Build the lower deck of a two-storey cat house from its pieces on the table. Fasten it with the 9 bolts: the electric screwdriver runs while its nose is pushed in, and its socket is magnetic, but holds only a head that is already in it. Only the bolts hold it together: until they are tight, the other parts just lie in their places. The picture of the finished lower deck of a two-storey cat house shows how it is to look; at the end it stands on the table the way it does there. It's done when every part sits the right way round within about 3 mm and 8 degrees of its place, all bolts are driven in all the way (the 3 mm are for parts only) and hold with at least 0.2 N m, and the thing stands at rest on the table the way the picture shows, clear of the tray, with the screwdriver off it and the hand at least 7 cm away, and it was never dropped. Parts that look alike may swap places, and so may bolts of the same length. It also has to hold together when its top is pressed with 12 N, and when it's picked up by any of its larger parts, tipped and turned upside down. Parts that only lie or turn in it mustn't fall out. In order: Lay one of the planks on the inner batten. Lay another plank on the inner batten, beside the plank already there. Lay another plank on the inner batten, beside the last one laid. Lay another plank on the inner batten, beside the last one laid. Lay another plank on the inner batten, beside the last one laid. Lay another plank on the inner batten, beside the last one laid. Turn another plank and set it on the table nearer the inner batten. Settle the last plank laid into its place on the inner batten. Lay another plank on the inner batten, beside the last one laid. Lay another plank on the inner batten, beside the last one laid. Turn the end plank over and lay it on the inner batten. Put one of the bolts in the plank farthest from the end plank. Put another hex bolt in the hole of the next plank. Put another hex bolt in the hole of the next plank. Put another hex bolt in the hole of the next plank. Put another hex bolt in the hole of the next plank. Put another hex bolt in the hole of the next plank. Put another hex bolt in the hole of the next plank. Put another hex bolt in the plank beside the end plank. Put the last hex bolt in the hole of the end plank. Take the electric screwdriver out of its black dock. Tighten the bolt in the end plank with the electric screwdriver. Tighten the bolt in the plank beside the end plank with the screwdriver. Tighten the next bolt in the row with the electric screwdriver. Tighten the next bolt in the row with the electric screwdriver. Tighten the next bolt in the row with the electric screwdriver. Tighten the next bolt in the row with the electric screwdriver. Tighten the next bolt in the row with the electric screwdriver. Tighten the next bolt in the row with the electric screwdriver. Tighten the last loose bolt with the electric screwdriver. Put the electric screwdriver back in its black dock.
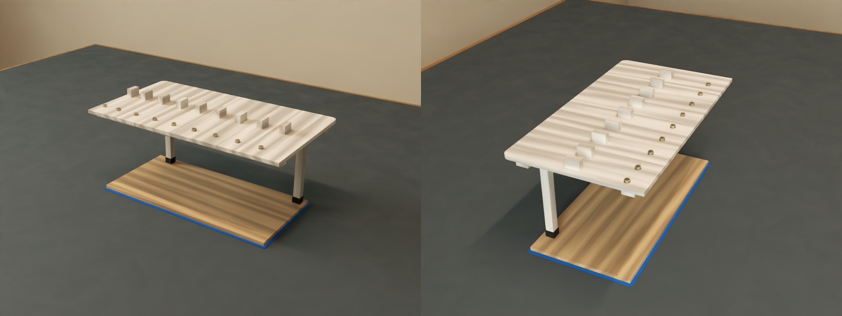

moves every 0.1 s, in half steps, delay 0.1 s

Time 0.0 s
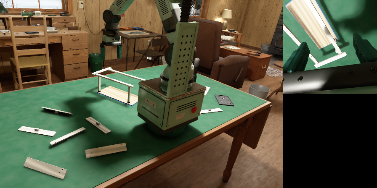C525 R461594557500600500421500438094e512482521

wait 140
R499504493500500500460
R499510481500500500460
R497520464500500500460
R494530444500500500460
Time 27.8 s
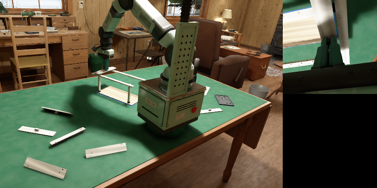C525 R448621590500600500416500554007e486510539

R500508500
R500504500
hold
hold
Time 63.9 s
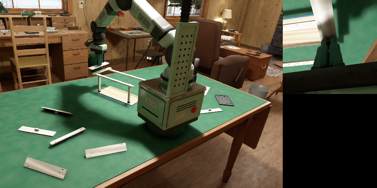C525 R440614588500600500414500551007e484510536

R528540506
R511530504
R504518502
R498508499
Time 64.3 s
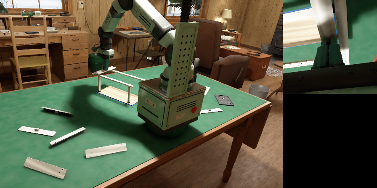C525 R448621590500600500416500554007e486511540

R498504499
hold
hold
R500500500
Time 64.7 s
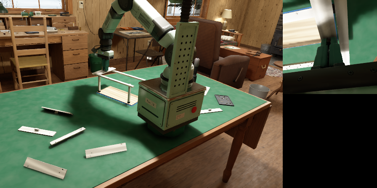C525 R448623590500600500416500554007e485511540

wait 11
R499502502
R496504503500502500500
R496506503
hold
R499502502
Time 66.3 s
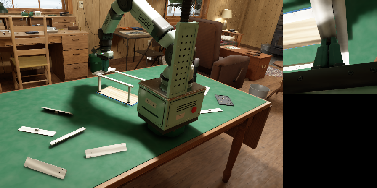C525 R448624590500600500416500554007e485512540

R499502502
R500504500
hold
R500504500
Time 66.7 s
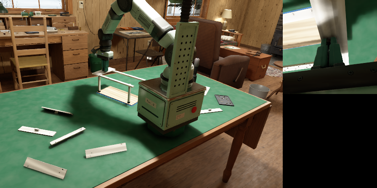C525 R447624591500600500416500554007e484513540

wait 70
R501504498500500500514
R501504498500500500512
hold
hold
R500496500500500500523
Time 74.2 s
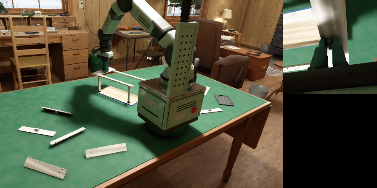C525 R448625590500600500416500554019e484513541

R500484500
R496468495500498500500
R486456479500494500500
R476454457500486500500
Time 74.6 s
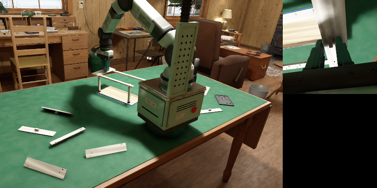C525 R447621590500600500416500554034e485511539

R463462434500470500500
R451474418500452500500
R446494411500442500500
R443510409500438500500
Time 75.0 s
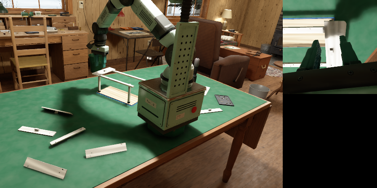C525 R440613577500600500406500534042e486505531

R445522408500436500500
R447528405500436500500
R446532407500438500500
R445534406500438500500
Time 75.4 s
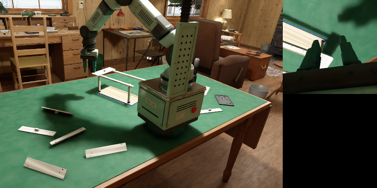C525 R428617557500600500401500487042e481506524

R445534406500438500500
R444532403500436500500
R448532408500436500500
R446536407500436500500
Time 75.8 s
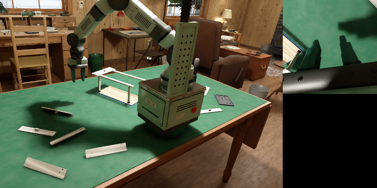C525 R416624537500600500418500443042e475512518

R446538411499438502500
R447540414499438502500
R452546421500446500500
R460552432500458500500
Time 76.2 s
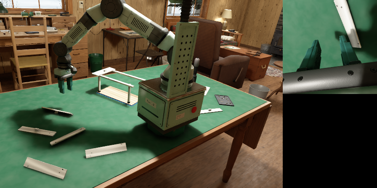C525 R405633517500600500453500411042e467522512

R471554452500474500500
R484548475499488502500
R492536489499496502500
R497522496
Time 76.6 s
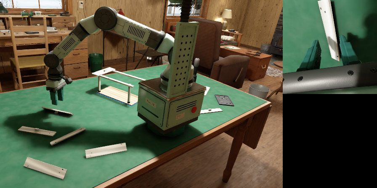C525 R398644506500600500474500403042e461533507

R500512500
hold
hold
hold
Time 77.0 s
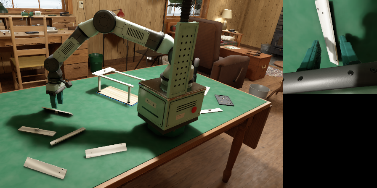C525 R398647506500600500474500403042e461536507

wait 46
R500500500500500500495
R506504497
R516510493
R520520488500500500495
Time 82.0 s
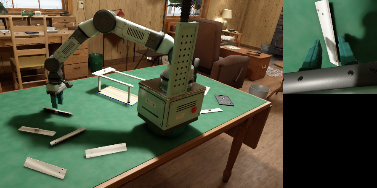C525 R399647505500600500474500403037e461535507

R520528488
R516532493
R506530497
R501522498
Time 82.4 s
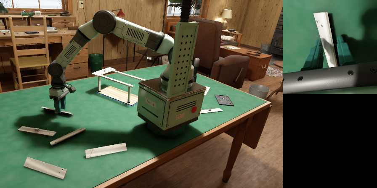C525 R402652503500600500474500403032e460536506

R500512500
R502504501
hold
R500500500
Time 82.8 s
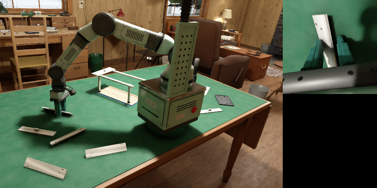C525 R403656503500600500474500403032e460538506

R500500500500500500495
hold
hold
R498500499500500500495
hold
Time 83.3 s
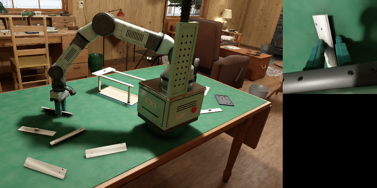C525 R403656503500600500474500403023e460538506

R500500500500500500495
hold
R500500500500500500495
hold
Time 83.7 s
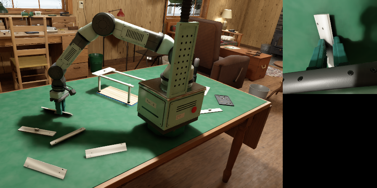C525 R403655503500600500474500403017e460538506

R501504498500500500495
hold
R499506497500500500495
hold
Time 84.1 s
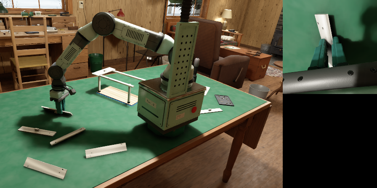C525 R403655503500600501474500403015e460538505

R499504497
R499502497
R499500497497500501505
R499498497
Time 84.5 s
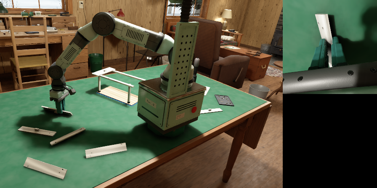C525 R403655504500600501474501403013e460538505

R501498498497500501505
R501498498500500500505
R501500498500498500505
R501498498500500500505
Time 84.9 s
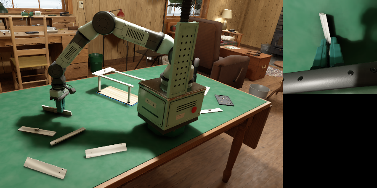C525 R403654503500600501474501403007e460537505

R501500498497500501505
R500500500500500500505
R501500503500500500500
hold
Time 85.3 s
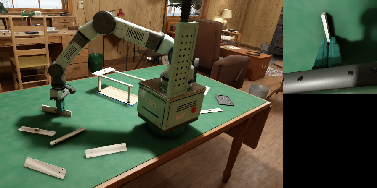C525 R403654503500600500474500403005e460537506

R500500500
hold
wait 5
R499500502497500501490
R501500503493500501500
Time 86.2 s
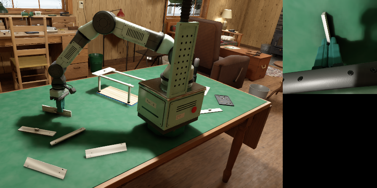C525 R403654503500600500474500403005e460537506

R502500505486500504500
R502500505478500506500
R502500505474500506500
R500502504471500507500
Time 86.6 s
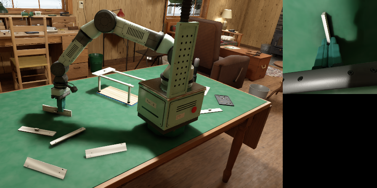C525 R403654504498600492474492404004e461536514

R501504503470500509500
R501504503476500507500
R501504503484500505515
R500504500494500503506
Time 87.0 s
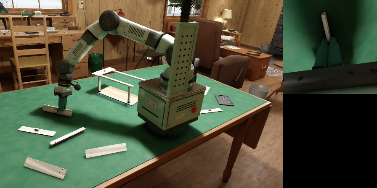C525 R403654505492596472475471408004e465540529

hold
R498500499500500500500
R501500503500500500505
R502502505
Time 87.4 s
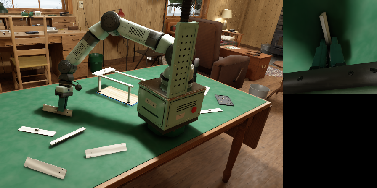C525 R403654505491594467476466409010e465541532

R503506506500500500512
R504508509
R504508509500500500505
R503506511
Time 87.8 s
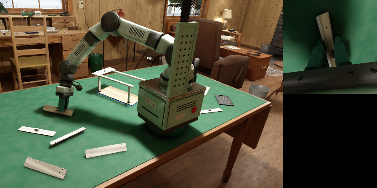C525 R404655506491594467476466409022e466542533

R502502513
R503500511
R501494507503500499515
R498484504508500498500
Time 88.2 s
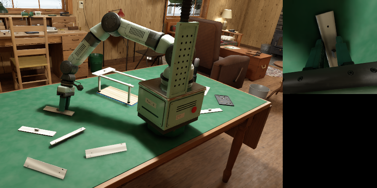C525 R404656509491594467476466409027e466542534

R490476501515500494500
R481478501524500493500
R473482499533500491500
R470480497537500491500
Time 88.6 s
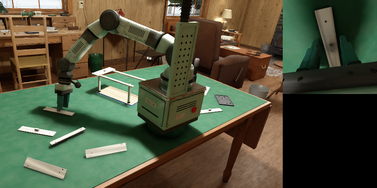C525 R402652510494597477475476406042e464538526

R477480501532500492500
R485478499521500495500
R493482501
R498490499503500499500
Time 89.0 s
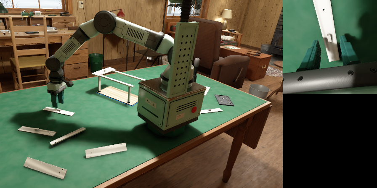C525 R397648509499600499474499403042e461537510

hold
hold
hold
hold
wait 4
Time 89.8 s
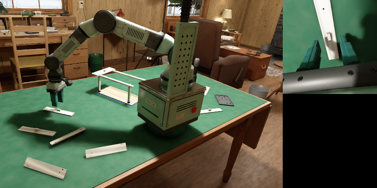C525 R397646509500600500474500403042e461536509

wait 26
R500502500500500500480
R502514501
R504530500
R509540500
R509544500
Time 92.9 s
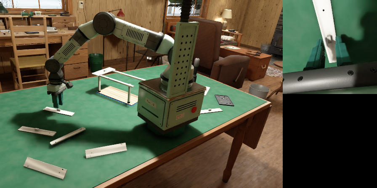C525 R398651509500600500474500403022e460538509

R506534501
R504522500
hold
R500504500
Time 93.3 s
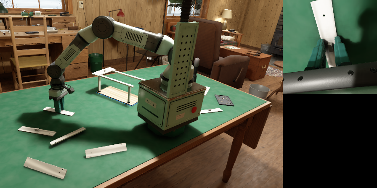C525 R399657509500600500475500403022e459542509

R500500500500500500478
hold
R500500500
hold
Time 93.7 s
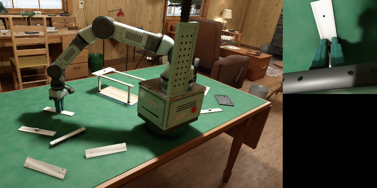C525 R399657509500600500475500403011e459542509

hold
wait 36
R500496500
R502484501
R503468506
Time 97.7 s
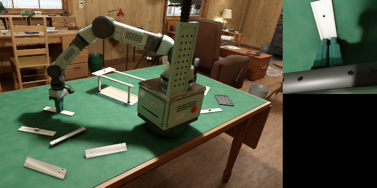C525 R399656509500600500475500403007e459542509

R509452516
R523442529500498500500
R535440544500492500500
R544438561500482500500
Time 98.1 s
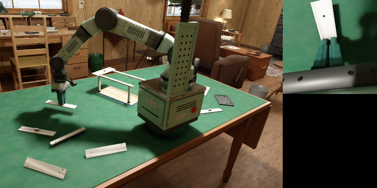C525 R402648513499600500475500403007e462534512

R548442565501466498500
R554444568501452498500
R555446569501446498500
R555446569500446500500
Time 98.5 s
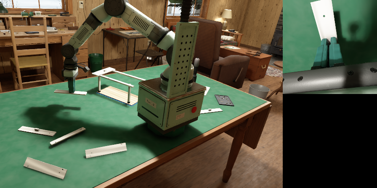C525 R413633528499600500504500400007e471520522

R555446571500446500500
R556448572501446498500
R559452576501444498500
R561458577499444497500
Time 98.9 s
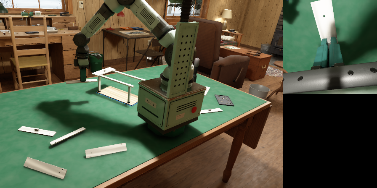C525 R424623542499600500538501408007e483509534

R562464575499446497500
R562468575500446500500
R564474579500450500500
R563482580500460500500
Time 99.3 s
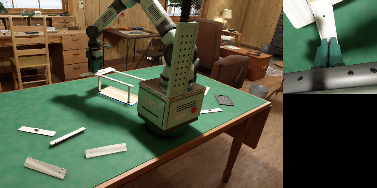C525 R439614560500600500575500434007e498503545

R562490587500478500500
R556500585
R548518579
R541532571
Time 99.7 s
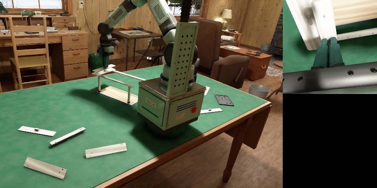C525 R450613576500600500584500445007e509502554

R527538547
R513536526
R504530509
R502520501
